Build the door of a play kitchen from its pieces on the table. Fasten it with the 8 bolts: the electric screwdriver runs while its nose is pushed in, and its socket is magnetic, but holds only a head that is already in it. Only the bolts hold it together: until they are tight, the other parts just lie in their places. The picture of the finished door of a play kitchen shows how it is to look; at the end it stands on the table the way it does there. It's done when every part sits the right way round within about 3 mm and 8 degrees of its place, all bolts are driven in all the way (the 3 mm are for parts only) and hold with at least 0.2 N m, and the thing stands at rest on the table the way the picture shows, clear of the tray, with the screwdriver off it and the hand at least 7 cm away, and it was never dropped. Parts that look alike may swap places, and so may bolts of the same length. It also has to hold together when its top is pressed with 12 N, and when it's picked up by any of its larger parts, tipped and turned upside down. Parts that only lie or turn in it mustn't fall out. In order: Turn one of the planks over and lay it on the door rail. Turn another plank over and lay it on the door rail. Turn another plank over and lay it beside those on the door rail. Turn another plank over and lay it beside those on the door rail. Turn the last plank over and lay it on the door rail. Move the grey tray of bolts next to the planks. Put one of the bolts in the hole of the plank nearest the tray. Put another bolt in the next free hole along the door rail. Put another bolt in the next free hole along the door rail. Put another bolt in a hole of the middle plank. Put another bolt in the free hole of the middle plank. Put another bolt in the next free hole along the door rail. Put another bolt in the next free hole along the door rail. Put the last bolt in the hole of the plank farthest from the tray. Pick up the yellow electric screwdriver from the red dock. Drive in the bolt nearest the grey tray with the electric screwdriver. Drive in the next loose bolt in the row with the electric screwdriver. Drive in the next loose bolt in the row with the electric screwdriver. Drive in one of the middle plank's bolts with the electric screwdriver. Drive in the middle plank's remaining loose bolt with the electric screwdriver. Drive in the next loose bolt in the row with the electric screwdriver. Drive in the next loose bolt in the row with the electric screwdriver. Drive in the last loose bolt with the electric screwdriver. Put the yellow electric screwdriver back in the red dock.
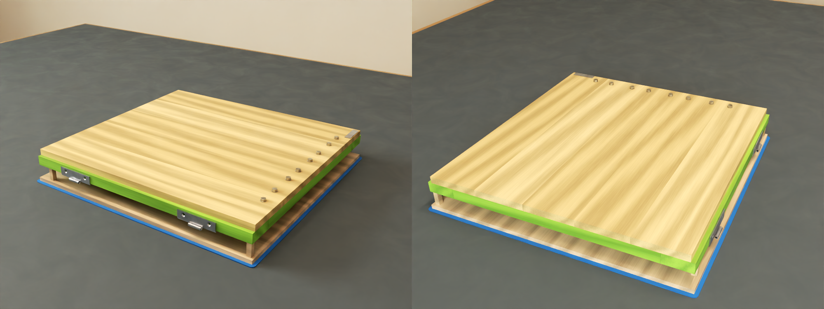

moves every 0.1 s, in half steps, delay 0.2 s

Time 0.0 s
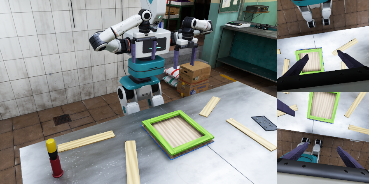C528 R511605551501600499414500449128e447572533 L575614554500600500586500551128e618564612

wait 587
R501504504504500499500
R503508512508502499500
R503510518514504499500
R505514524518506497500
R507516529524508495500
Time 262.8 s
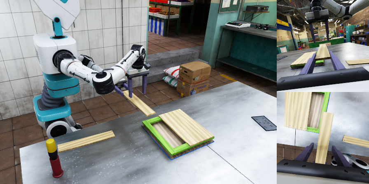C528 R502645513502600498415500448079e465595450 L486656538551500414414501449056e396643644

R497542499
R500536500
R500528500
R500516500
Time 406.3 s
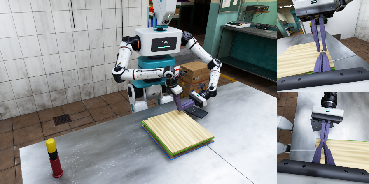C528 R570672527535592515540500408012e475622537 L568678528413531462460500592002e650636621

R500502500500500500497
hold
hold
R500500500500500500497
hold
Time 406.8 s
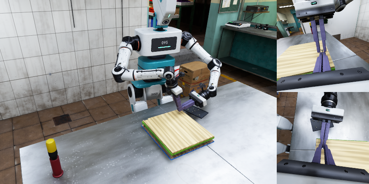C528 R570673527536592515540500408009e475622537 L568678528413531462460500592002e650636621

L500500500
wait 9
L500500500500500500515
L500500500500500500507
hold
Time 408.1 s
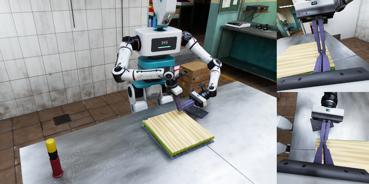C528 R570673527535592515540500408006e475622537 L568678528413531462460500592002e650636621

hold
L500500500500500500496
hold
hold
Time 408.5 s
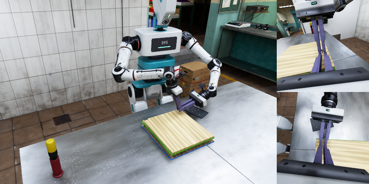C528 R570673527536592515540500408006e475622537 L568678528413531462460500592008e650636621

hold
hold
L500500500500500500497
R500498500
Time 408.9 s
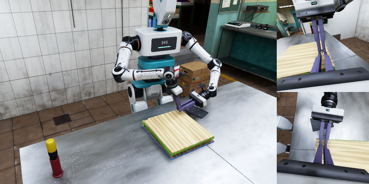C528 R570673527536592515540500408006e475622537 L568678528413531462460500592013e650636621

R499484503 L510496505500500500497
R499466503 L523492510
R500472500500506500500 L531490514
R500492500501512502500 L529492512500502500497
R497508503500526504500 L520496512505500496500
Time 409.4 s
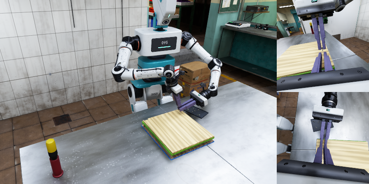C528 R570668528536592515539500408006e475620536 L572677529413531462460500592010e652635624

R498514505500542504500 L511502511513498490500
R498516507499554503500 L507508517528498483500
R498518505499558503500 L510514524542496477500
R498518505499560503500 L515516528550494469500e519408462
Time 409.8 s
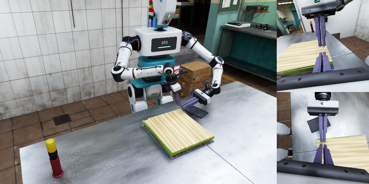C528 R570669528536593508521500402006e474621537 L575677531414536463460497592004e655632624

R498518505500560500500 L519516531553492466500
R498518507499558496500 L522514534552488462500
R497518508498554494500 L523514536551484460500
R497518508499540496500 L523512536548482459500
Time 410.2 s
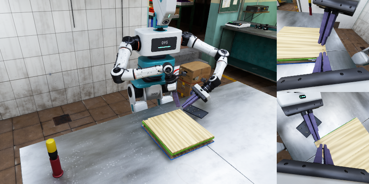C528 R569673529534594491476499403006e473625538 L578680537426564477453476585004e659614617

R499520503499526498500 L524512534546480458500
R500518500499512498500 L526512533543478455500e451426442
R498514501 L526508533541476452500
L524506534536474449500
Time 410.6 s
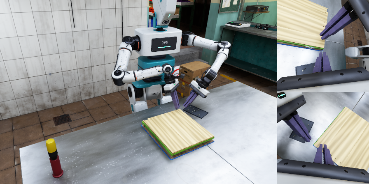C528 R568678531532592479446499416006e474629541 L584683545455589499430466563004e651593603

L526506533533474448500
L526504528528476450500
L523506525525478454500
L517506521518484465500
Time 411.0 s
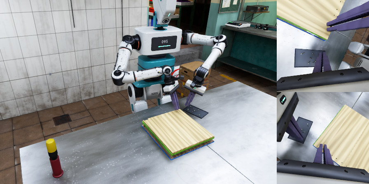C528 R568679531532592478446499416006e473629541 L589684552485597517412479543004e640585594

L510508513511490479500
L505506507
R500500500500502500500 L499502503501500497500
L500500500
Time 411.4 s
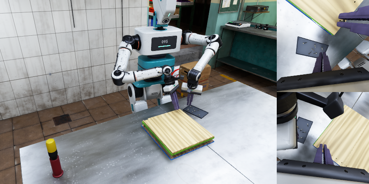C528 R568679531532592478446499416006e473629541 L593686556509595530404500529004e628584587

hold
hold
hold
hold
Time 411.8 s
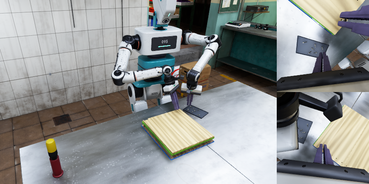C528 R568679531532592478445499416006e473629541 L593686556509595530404500529004e627584587

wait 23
R502500499503500503500
R502500499507500508500
R501500497509498512500
R502502499509498512500
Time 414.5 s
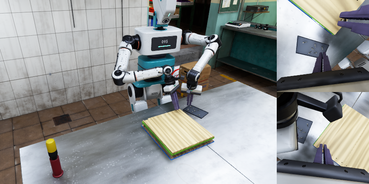C528 R568679531530593480445500416006e475629541 L593686556509595530404500529004e627584587

R500502500507500508500
R502502499504500505500
R501502497501502504500 L496500501
hold
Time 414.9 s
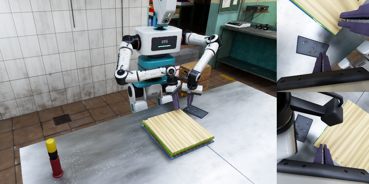C528 R568680531525596486447501415006e479628540 L593686556508595530404499528004e628584587

hold
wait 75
R499502498 L496506501
R499506498 L496516501499500496500
R499506498 L499528503499498496500
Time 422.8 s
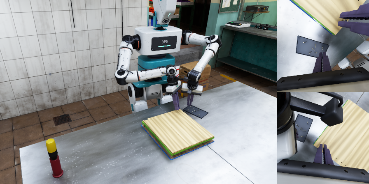C528 R568680531524596486447501415006e479628540 L593686556508595531404499528004e628584587

R499504498 L497536503498498494500
R499504498 L497534503
R500504500 L498524501499500496500
R501506502 L502514499
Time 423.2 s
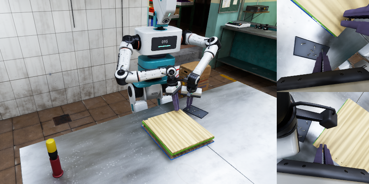C528 R568681530524596485446501416006e479628540 L592693557509595530404501526004e626588586

L503510501
R500504500
R500506500
hold
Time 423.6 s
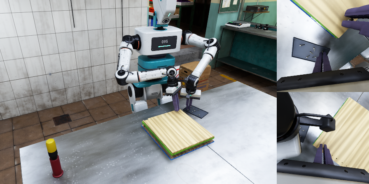C528 R568682530523596486446501416006e479628540 L593695557509595530403501526004e626589586

hold
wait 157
L500504500500498500497
R500504500
R500508500500500500506 L502504499500500500500
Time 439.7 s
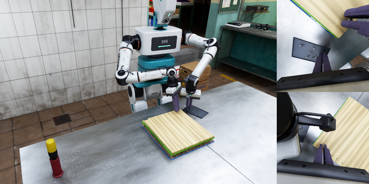C528 R568682530523596486446501416006e479629540 L593695557509595530403501526004e626589586

L502504499500500500506
L503504501500500500506
hold
hold
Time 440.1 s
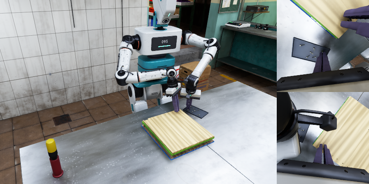C528 R568683530523596485446500416012e479629541 L593695557509595530403501526001e626589586

hold
hold
hold
hold
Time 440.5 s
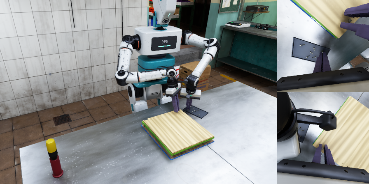C528 R568683530523596486446501416012e479629541 L593695557509595530403501526002e626589586

R500494500
R500486500
R500480500
R500482500
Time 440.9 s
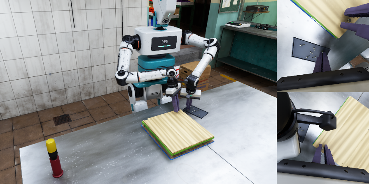C528 R568682530523596485446501416012e479629540 L593695557509595530403501526002e626589586

R501482497500496500500
R501482497501490497500 L503502501
R501478497502476495500 L503492501
R502474495503460492500 L502478499
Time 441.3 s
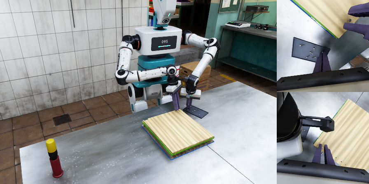C528 R568678530524596486448501415012e479627540 L593695557509595530403501526002e626589586

R504472494503448490500 L495464493497504508500
R504472494501442487500 L490458487491510516500
R505472496500442485500 L482466477486516529500
R504472494498442484500 L473480470481522540500
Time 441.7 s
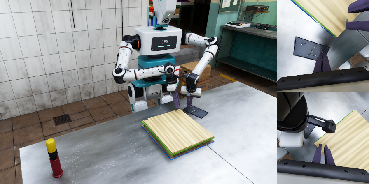C528 R569673529533594497478505403012e474624539 L592689556506596527404498528002e630585588

R507474495497442482500 L470490467476524544500
R504476494496446480500 L467492466470526544500
R502486495495458483500 L465490466467526543500
R499500498497472488500 L466488464465524542500
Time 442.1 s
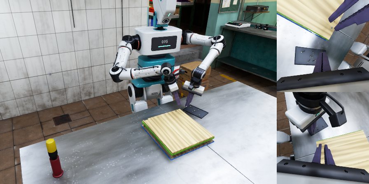C528 R570667528543589513522504402012e470622539 L586685549481597513414478546002e642588596

R500510500500486494500 L468488463462524541500
R500510500 L470486462460522540500
R498506501 L470484462459520538500
L471484464456520535500
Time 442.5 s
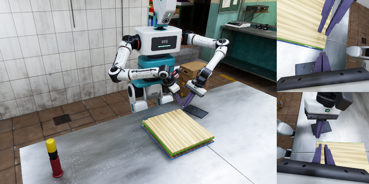C528 R570666528547586520539500408012e470623539 L580682543456590496431469565002e650595602

R500502500 L471486464452518532500
L472484466450516532500
L475484469452514530500
L480484471456510524500
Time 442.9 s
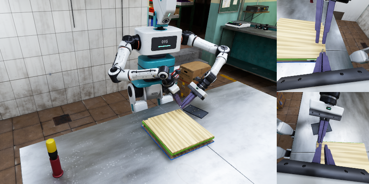C528 R570667528547586520539500408012e469624539 L573678534430568476452481585002e656614613

L483488479466506518500
L489492487479504513500
L495496493
L497498499496500501500
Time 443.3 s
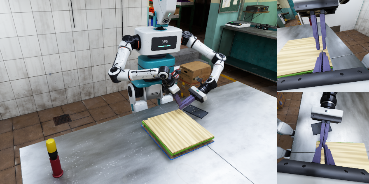C528 R570667528547586520539500408012e469624539 L569676529419546465459499591002e653627619

hold
hold
hold
hold
